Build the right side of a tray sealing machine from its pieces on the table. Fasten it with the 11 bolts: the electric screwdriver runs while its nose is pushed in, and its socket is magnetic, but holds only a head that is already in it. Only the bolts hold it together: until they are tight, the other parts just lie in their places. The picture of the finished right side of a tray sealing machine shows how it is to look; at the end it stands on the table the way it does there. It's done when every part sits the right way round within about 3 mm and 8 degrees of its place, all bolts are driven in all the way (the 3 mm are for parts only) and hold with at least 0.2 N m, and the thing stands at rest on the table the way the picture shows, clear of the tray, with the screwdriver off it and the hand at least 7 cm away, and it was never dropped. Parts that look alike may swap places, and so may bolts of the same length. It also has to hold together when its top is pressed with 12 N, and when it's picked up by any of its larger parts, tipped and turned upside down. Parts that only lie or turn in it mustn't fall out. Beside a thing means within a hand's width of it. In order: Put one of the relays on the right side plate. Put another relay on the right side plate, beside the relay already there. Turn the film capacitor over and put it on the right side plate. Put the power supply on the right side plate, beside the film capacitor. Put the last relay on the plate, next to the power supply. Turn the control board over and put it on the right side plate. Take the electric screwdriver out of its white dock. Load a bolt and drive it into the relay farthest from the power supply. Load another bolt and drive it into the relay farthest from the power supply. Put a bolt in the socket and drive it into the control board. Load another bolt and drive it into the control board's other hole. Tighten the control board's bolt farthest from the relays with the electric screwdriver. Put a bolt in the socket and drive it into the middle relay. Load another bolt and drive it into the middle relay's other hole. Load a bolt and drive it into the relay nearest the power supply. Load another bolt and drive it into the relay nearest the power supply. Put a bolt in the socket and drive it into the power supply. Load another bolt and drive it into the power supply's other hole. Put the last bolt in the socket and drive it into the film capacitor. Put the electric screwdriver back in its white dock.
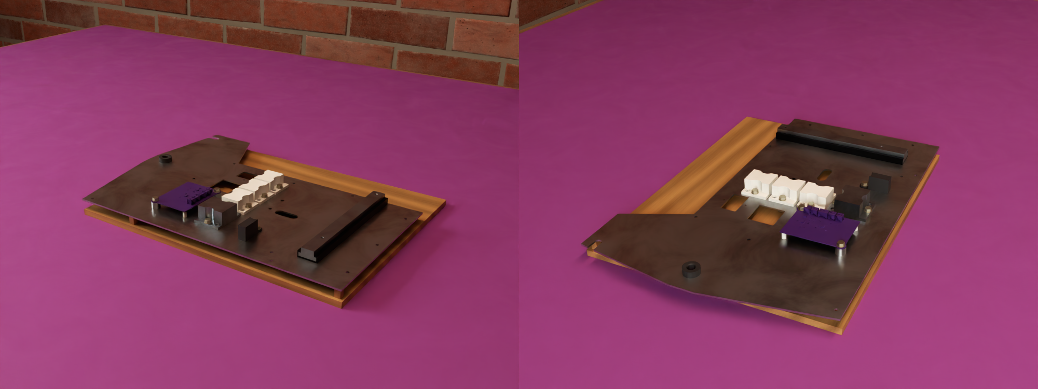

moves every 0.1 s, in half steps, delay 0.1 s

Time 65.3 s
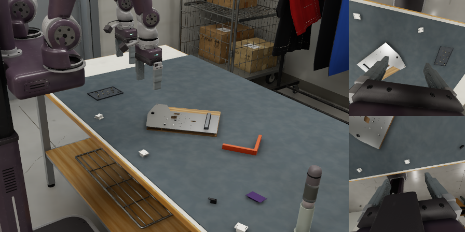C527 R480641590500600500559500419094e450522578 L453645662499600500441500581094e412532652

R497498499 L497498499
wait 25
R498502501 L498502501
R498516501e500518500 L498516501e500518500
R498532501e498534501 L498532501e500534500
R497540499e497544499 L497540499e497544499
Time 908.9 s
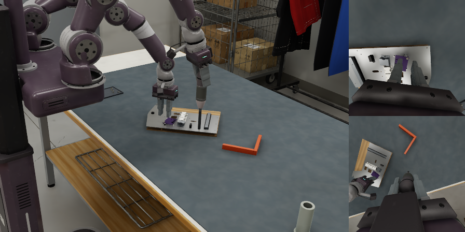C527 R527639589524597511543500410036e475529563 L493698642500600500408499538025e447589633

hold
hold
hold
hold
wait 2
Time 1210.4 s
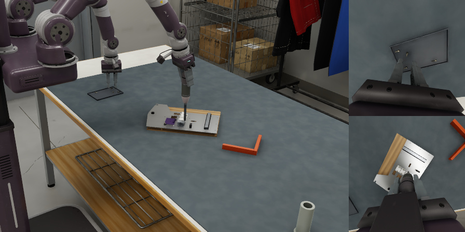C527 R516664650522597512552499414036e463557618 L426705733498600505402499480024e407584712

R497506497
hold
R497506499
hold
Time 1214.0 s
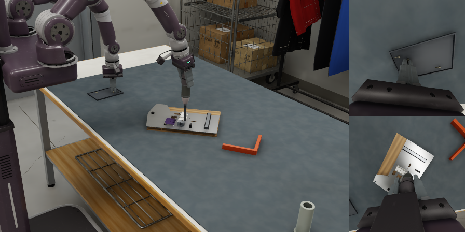C527 R516665650523597512552499414036e463558618 L428711731498600505402499479002e408589711

hold
hold
hold
hold
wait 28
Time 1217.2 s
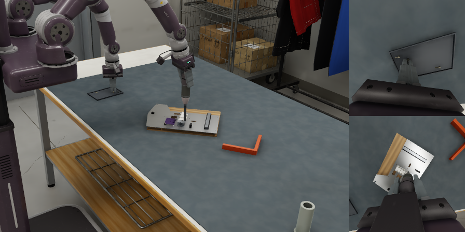C527 R516665650523597512552499414036e463558618 L428711731498600505402499479002e408589711

hold
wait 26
R498502496 L497492499
R498492496 L497478499
R497482497 L497460499
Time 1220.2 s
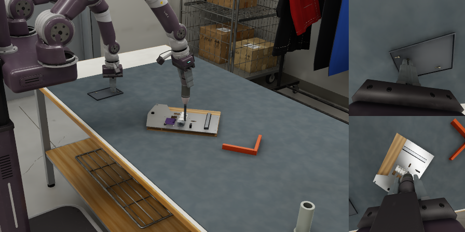C527 R516665650523597512552499414036e463558618 L428710731498600505402499479002e408588711

R497474497 L498444496
R495456498501500502500 L503444477493496494500
R487450500502498504500 L513462446480486485500
R476452500504494505500 L522478424472478478500
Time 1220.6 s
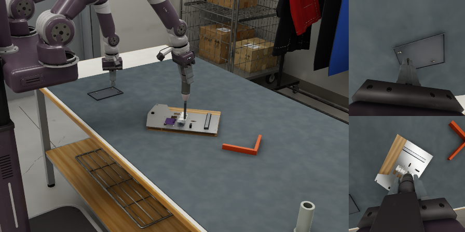C527 R515659649522597513552500414036e461552617 L429699728501600502403502476002e407576710

R454464501511490510500 L530488411466476474500e484500483
R432476500517486514500e481470478 L536492406461474474500
R420482499521484517500 L537494399457474474500
R420480497521484517500 L539494398454474473500
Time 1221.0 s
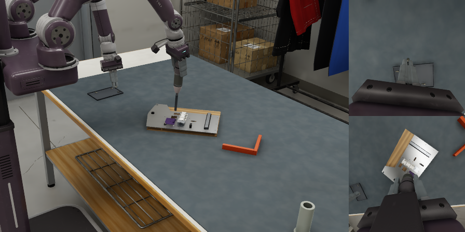C527 R506653650514597521557510418036e457547613 L434697711518597482409509459002e405576706

R419484496521484517500 L537496399454474473500
R420480499520484515500 L535490405454476477500
R420480499522484514500 L533490408455478479500
R423482500522484514500 L529496414459482483500
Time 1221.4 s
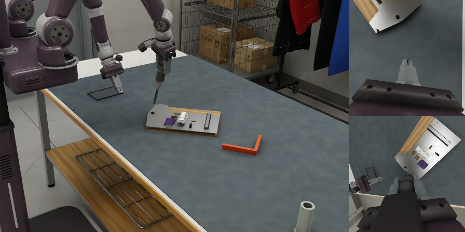C527 R489649649500593537564529429036e452541608 L443696690539582458420507440002e404582703

R428490507519486513500 L522506428471488489500
R439498515516490510500 L516514444483492492500
R451508523 L512514464
R462514528503498503500 L507510477497498497500
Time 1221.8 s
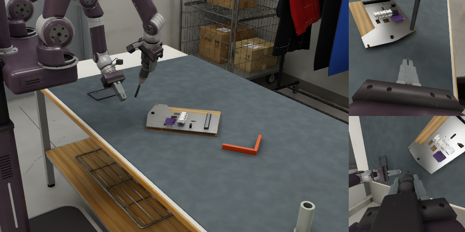C527 R474648651488586549567544440036e447541605 L448697674550568446427500432002e407590698

R473512523 L501506488
R483508515
hold
R496498500 L499498498
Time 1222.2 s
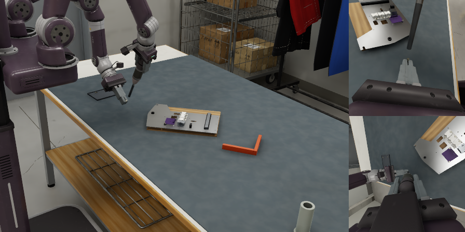C527 R469651656486585550567545441036e446543608 L449698672551566445428499431002e408592697

hold
hold
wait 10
R496498500
R491506500
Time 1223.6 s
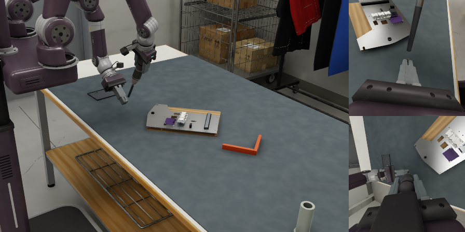C527 R468651656486585550567545441036e446543608 L449698671551566445428500431002e408592696

R489512501
R489514505
R491512504
R495506503 L497496499
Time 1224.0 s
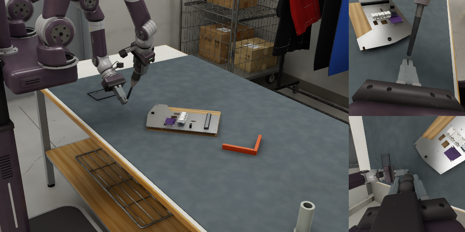C527 R467654657486585550567545441036e446545609 L449698671551566446428500431002e408592696

R496502500
R495500498
R496500500
hold
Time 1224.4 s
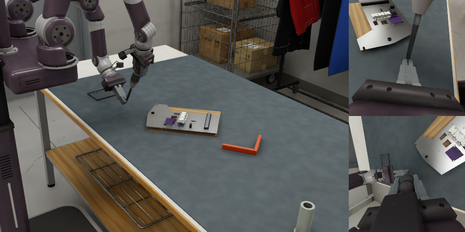C527 R466656658486585550567545441036e446546610 L449698671551566446428500431002e408592696

hold
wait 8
R496498500
R496500500
R494502501
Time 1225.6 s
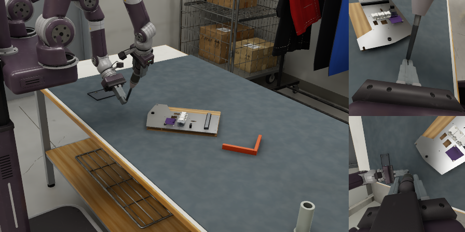C527 R466656658486585550567545441036e446546610 L449698671551566446428500431002e408592696

R494504501
R494504501
R494504501
R495504503
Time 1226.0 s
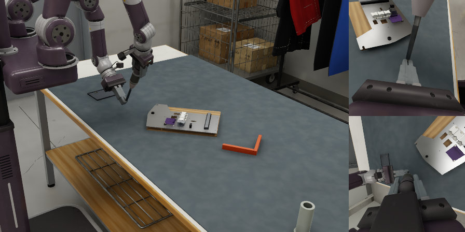C527 R466657658486585550567545441036e446546610 L449699671551567446428499431002e408592696

hold
hold
R496500500
R497496499
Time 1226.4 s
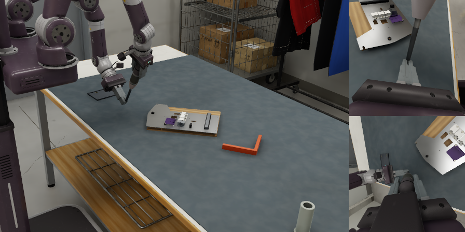C527 R465657658486586550567545441036e446547611 L449699671551567446428499431002e408592696

R498492496
hold
hold
hold
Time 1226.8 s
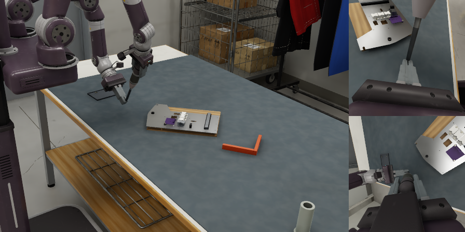C527 R465657658486585550567545441036e446546610 L449698671551566446428500431002e408592697

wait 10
R498500501
R496504502
R496504502
R496504502
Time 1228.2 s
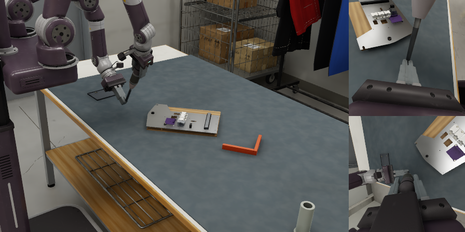C527 R465657658486585550567545441036e447547611 L449699672551567446428499431002e408592696

R495504503
R495502503502500499500
hold
R496500500
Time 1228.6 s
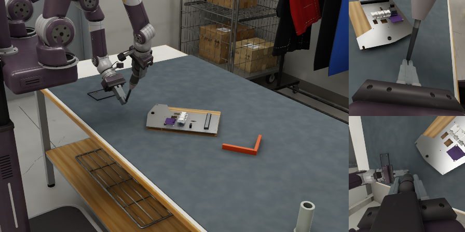C527 R465658658486586550568545442036e446547611 L449699672551567446428499431002e408592696

R496498500
R497494499
R497494499
hold
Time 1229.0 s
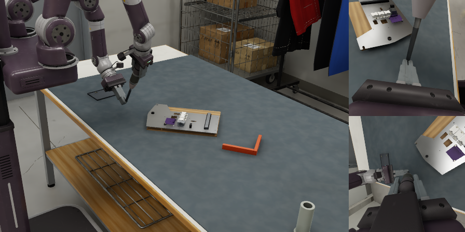C527 R465657658486586550568545442036e446547611 L449698672551567446428499431002e408592696

hold
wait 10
L499498498500500500514
L499498498500500500508
hold
